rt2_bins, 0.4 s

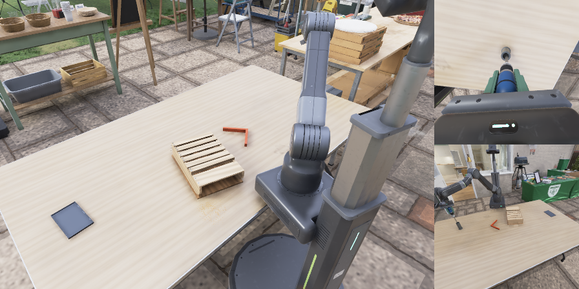R 553 -473 1013, 1 1 -100, 48 -87 0, 32. Base. Camera -498 633 1645, 71 -36 -61, -46 -89 0

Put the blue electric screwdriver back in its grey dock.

0 128 131 109 128 128 128 255 128 128 128
